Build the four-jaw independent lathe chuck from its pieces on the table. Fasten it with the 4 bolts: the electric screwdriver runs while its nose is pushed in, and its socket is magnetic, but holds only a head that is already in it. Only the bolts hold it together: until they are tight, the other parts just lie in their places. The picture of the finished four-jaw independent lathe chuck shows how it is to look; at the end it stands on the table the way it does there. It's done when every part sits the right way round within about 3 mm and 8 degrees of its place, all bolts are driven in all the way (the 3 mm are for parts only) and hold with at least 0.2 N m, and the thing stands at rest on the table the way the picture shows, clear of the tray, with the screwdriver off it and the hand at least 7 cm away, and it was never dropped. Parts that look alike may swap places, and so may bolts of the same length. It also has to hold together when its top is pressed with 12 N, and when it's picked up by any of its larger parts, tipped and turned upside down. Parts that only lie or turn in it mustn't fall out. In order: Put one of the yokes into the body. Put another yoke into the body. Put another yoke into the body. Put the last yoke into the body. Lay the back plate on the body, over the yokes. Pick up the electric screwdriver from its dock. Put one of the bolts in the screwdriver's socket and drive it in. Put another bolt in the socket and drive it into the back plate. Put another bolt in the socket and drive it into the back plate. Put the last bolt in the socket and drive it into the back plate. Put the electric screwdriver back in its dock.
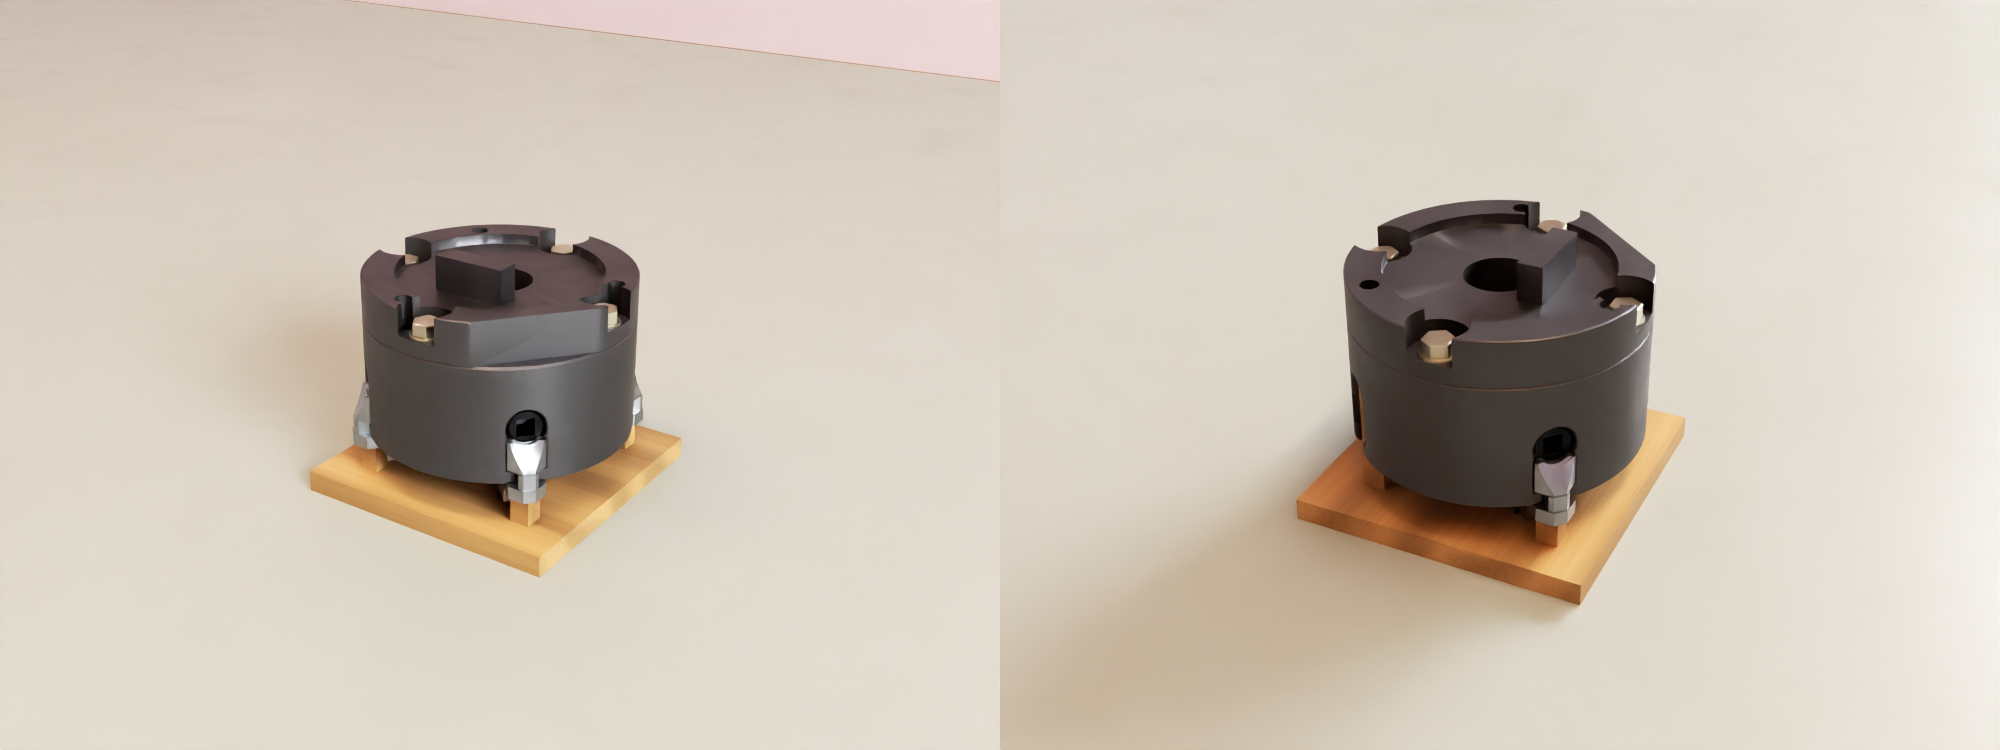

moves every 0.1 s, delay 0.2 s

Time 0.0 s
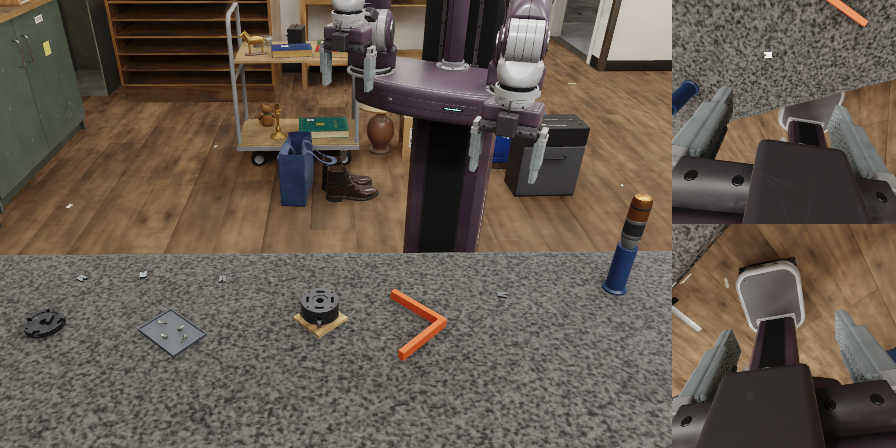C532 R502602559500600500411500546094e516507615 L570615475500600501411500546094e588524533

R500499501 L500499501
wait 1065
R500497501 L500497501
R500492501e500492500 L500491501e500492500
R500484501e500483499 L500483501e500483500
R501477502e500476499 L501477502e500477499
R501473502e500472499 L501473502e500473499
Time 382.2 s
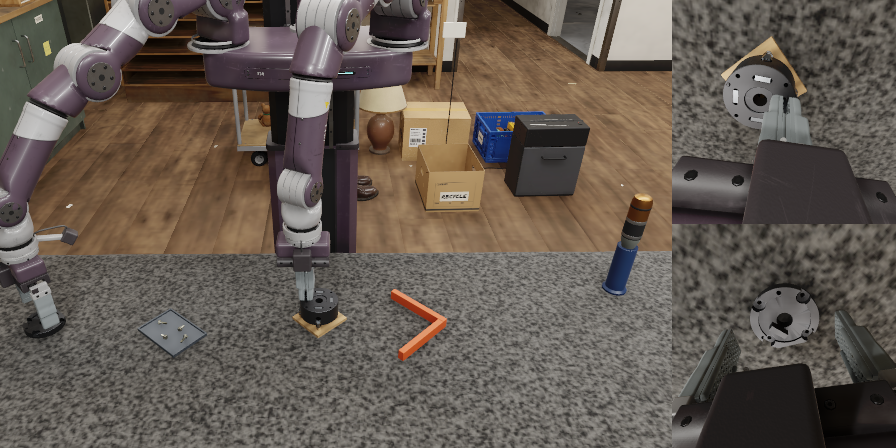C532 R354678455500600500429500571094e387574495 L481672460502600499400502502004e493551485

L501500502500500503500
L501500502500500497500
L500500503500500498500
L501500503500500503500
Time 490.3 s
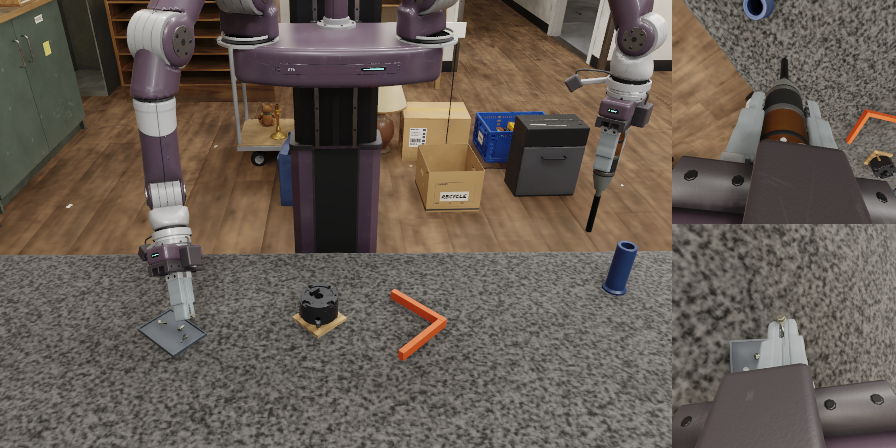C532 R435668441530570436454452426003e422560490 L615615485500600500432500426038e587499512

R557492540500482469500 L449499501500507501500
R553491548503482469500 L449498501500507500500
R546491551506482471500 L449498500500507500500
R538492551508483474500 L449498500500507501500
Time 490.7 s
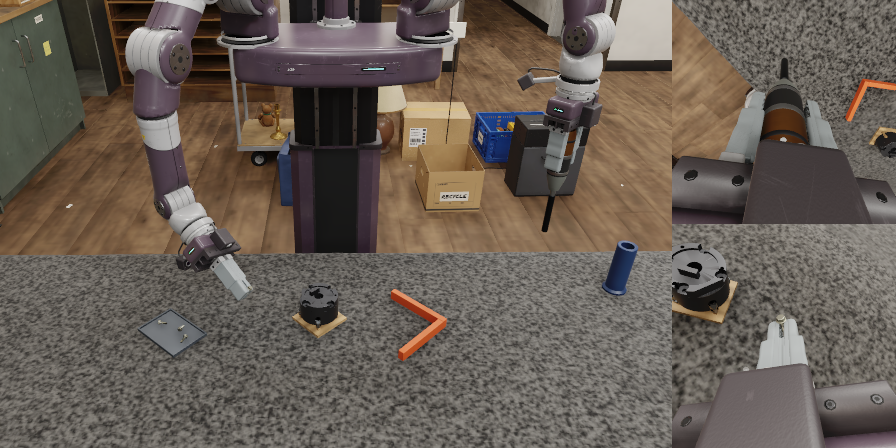C532 R460664458571547448456472414003e419568492 L593614484501600500425501434038e575494509

R528493545508485479500 L450498500500507501500
R520495536507488484500 L450499500500507501500
R513497526506491489500 L450499500500507501500
R507498516504495494500 L450499500500507501500
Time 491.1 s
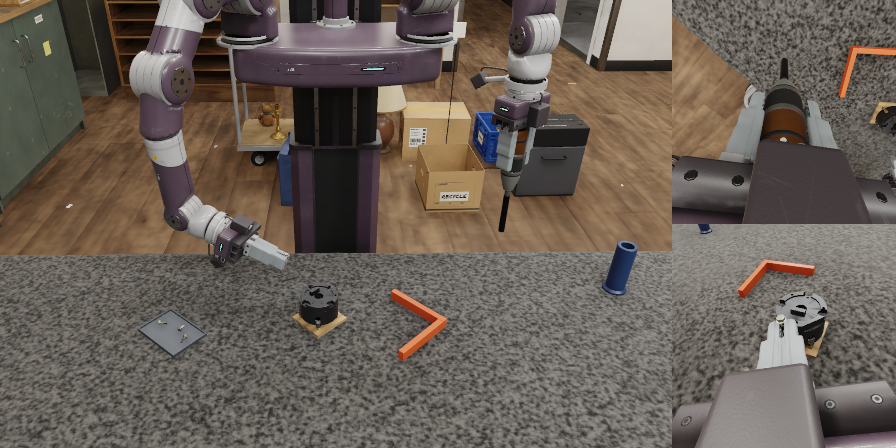C532 R473661477592525471471495404003e419578495 L572614484501600500419501442038e562491506

R503499509502497497500 L450498500500507501500
L450498500500507501500
L451498500500507501500
L451498500500507501500
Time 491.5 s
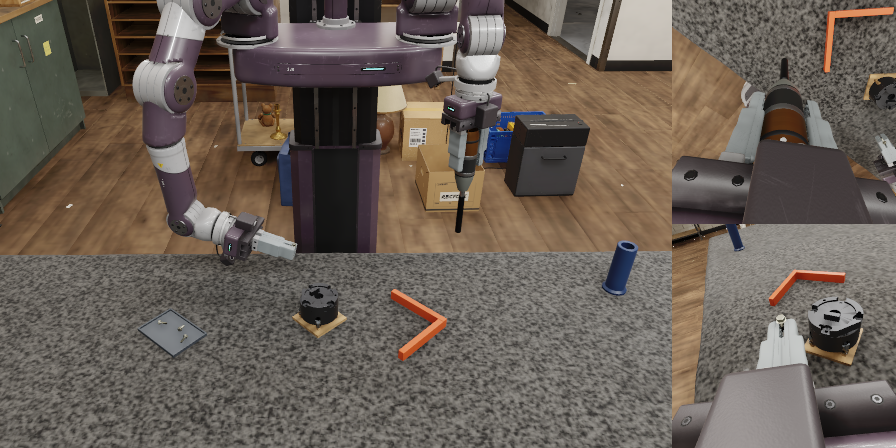C532 R475661481595520477476501403003e419580495 L550614483501600500413501451038e547490505

L450498501500507501500
L450498501500507502500
L450498500500507502500
L450498500500507501500
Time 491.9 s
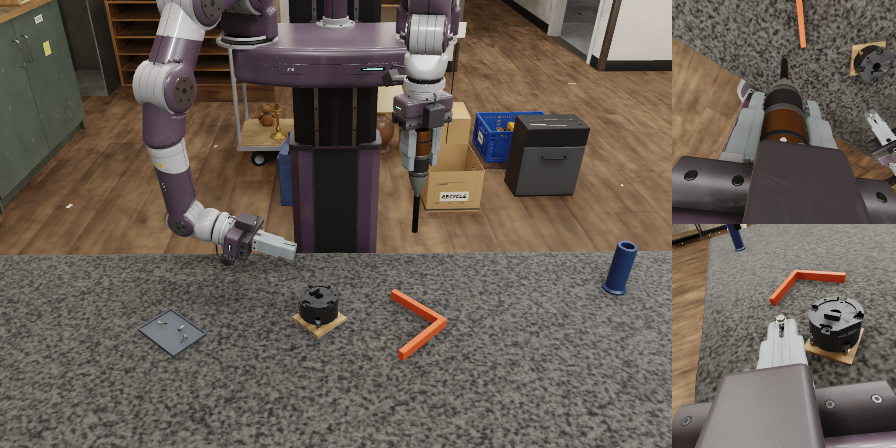C532 R475661481595521477476501403003e419580495 L528614483501600500408501460038e533491505

L449499500500507501500
L449498499500507501500
L450498499500507501500
L451498500500507501500
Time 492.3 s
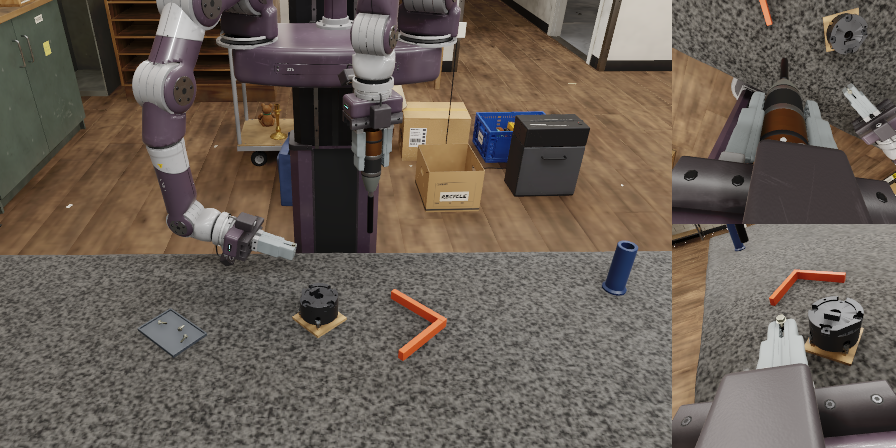C532 R475661481595521477476500403003e419580495 L506614482501600500405501470038e519493507

L453498501500507501500
L457498501500506501500
L463499500500505501500
L470499500500504501500
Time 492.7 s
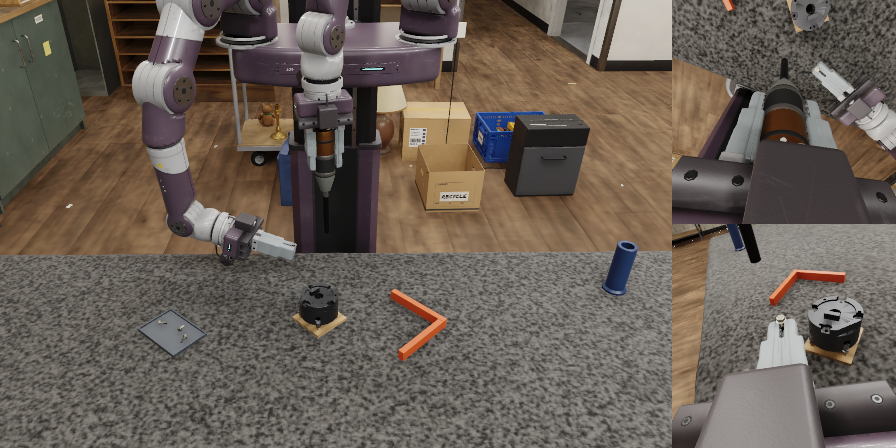C532 R475661481595521477476500403003e419580495 L486613482502600500402502480038e507496510

L479498500500503501500
L487498500500502501500
L493499501
hold
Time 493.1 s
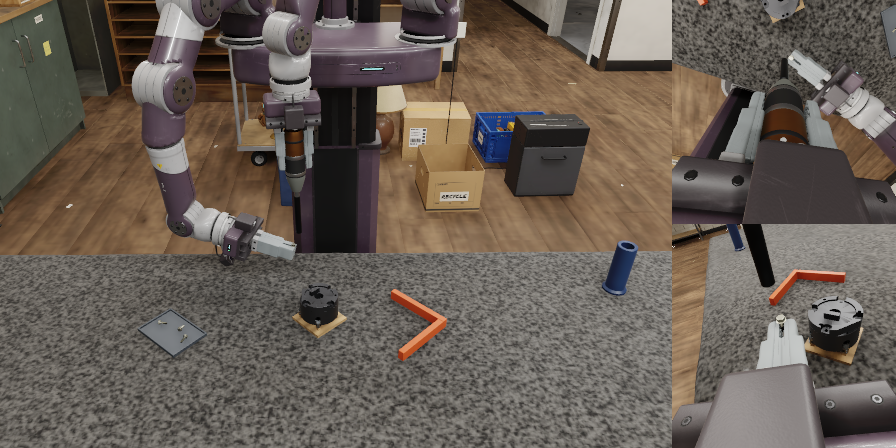C532 R475661481595521477476500403003e419580495 L476614481501600501401501484038e502499510

L500498501
hold
hold
hold
hold
L501498501
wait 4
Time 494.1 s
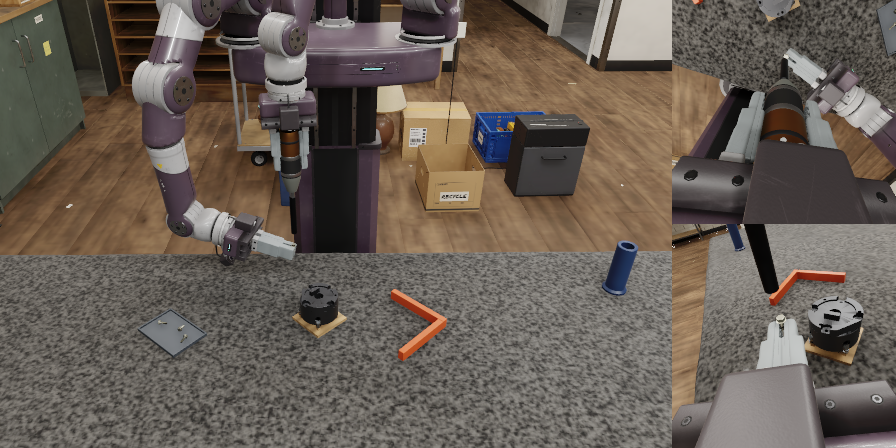C532 R475661481595521477476500403003e419580495 L475614481501600501401501484038e502499510

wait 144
L500503500
L499509499
L500510500
L500508501
L501506502
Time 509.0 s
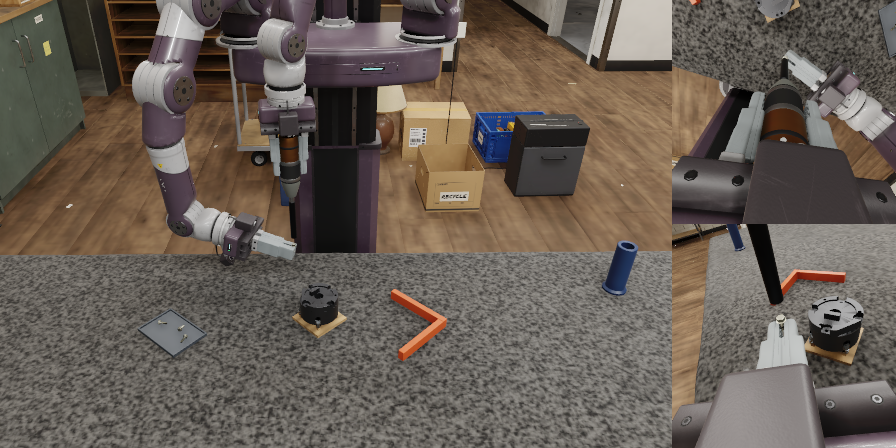C532 R475661481595521477476501403003e419580495 L474617481501600501401501484038e501502509

R501498501 L501505502
L501503501
L501501500500501501500
L502501501500512501500
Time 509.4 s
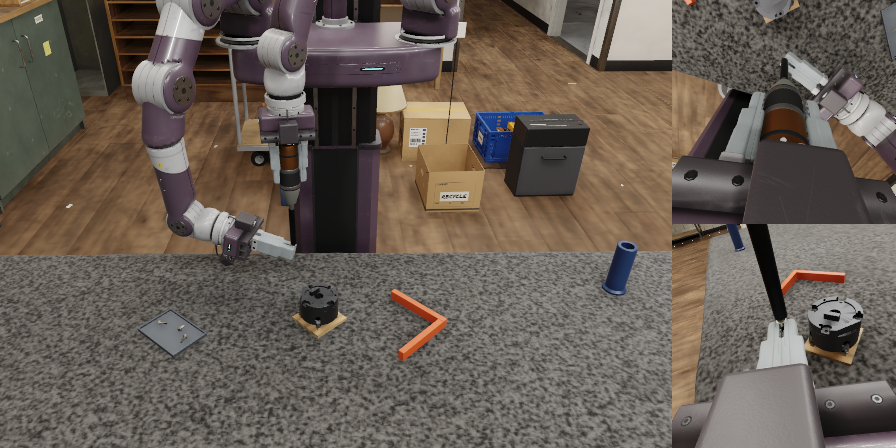C532 R475661481595521477476500403003e419580495 L474620481501600501401501485038e500504508

L502501502500526500500
L502501502500533500500
L501501503500534500500
L501501502499534499500
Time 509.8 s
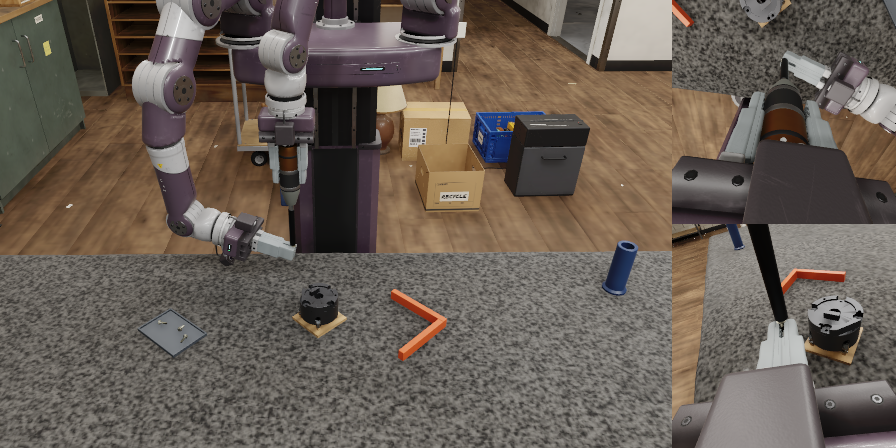C532 R475661481595521477476500403003e419580495 L474620481500600501401500517038e500504508

L501501501499534499500
L501501501500534500500
L502501500500534500500
L502501501500535500500
